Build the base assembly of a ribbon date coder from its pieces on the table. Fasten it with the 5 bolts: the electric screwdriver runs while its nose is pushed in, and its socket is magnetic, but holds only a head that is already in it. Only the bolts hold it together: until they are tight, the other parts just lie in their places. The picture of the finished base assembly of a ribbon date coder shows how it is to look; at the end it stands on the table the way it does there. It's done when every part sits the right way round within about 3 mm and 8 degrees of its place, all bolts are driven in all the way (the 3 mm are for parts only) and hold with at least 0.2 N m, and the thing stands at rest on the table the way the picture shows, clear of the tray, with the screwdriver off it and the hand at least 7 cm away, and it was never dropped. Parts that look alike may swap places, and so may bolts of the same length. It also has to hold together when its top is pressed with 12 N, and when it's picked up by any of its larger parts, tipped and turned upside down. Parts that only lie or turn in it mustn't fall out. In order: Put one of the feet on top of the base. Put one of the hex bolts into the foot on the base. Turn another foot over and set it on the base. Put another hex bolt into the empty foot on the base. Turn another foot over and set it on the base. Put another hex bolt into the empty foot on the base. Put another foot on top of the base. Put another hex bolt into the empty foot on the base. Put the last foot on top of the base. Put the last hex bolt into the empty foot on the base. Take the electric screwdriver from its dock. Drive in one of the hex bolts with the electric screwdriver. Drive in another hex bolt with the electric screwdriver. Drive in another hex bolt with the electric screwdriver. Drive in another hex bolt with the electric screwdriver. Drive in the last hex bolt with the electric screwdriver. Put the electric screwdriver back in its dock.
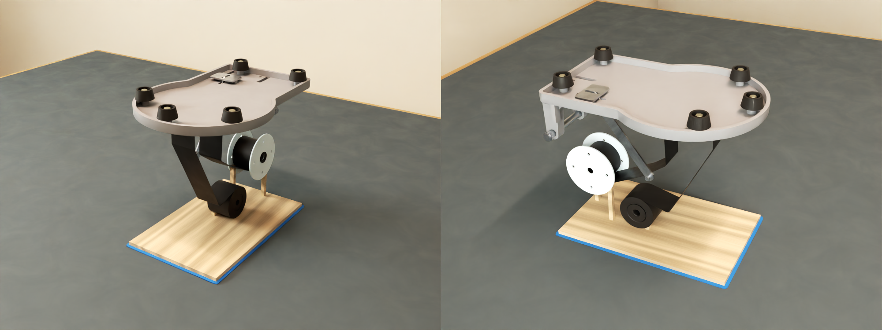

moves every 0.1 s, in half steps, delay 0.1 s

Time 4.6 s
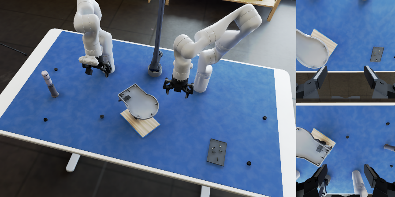C555 R435743458498600501403498523086e419652536 L537744434497600495598502478086e606660472

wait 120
R498502498500502500460 L502502500500498500460
R489510498500508500460 L511508494500494500460
R475520497500518500460 L522518488500486498460
R455534490500532500460 L537530479500476498460
R438546485500544500477 L548540473500468498460
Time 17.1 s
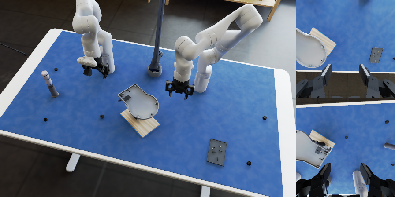C555 R433746457498600501404498529061e419652536 L539745433498600495599501483056e607659473

R424562484500552500500 L562550462498460498476
R415568483498558500500 L567558459497456496500
R412574484500562500500 L573560456497454496500
R413572484500564500500 L573560456497454496500
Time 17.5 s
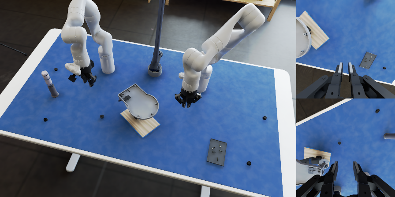C555 R417758455499600502422497562038e415653531 L551756425502600494599499511014e609660473

R413572484498564500500 L575558457495452497500
R415568483498562500500 L576560459495454497500
R413568484498562500500 L574560460495454497500
R413568484498562500500 L572562460495454497500
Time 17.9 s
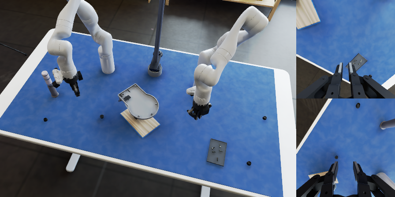C555 R396775452501600503464497593038e406658520 L569771415507600493588497548014e613662469

R414570486498562502500 L571560458493454497500
R416572485498560502500 L571562458493454497500
R416572485498558500500 L571562456493454497500
R412572484498554500500 L571562454493454497500
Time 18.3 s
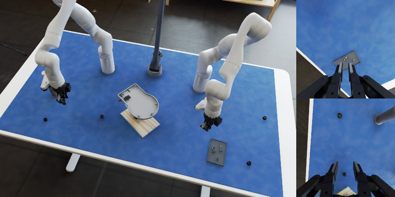C555 R380789450501600503503497600038e399662513 L582782406511599493569497572014e615665465

R409568483500544500500 L571560454493454495500
R409566483500532500500 L569558456493456495500
R411566482498520502500 L562552460491460498500
R415568483 L553542468493466497500
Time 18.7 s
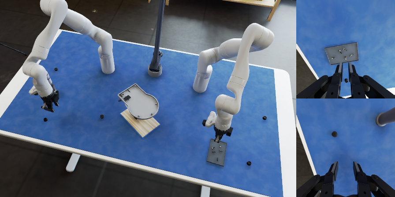C555 R361803448503600503536497593038e388672502 L598795397516599494541499591014e618671456

R424562486 L536530477496476499500
R437550488498500500500 L522518486496486499500
R457536490
R474522493
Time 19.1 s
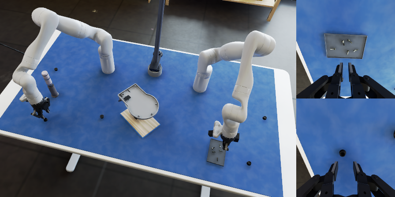C555 R345816444502600502540497592038e376683496 L607802391518598494522502597014e619675451

R487508496 L498500498
R496502499500500502500
hold
hold
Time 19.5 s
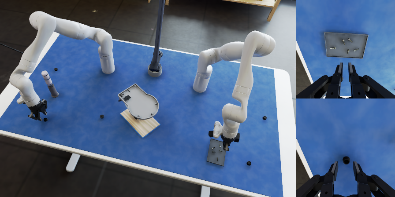C555 R342819444502600502540498592038e374686494 L607803391518598493522502597014e619675451

hold
R500498500
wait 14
R500504500
R502510502
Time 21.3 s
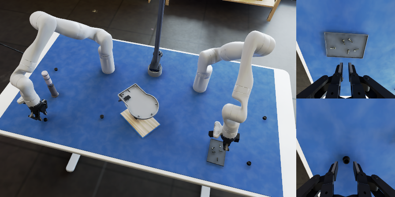C555 R342819444502600502540498592038e374686494 L607803391518598493522502597014e619675451

R504518501
R504524499
R504528499
R504526501
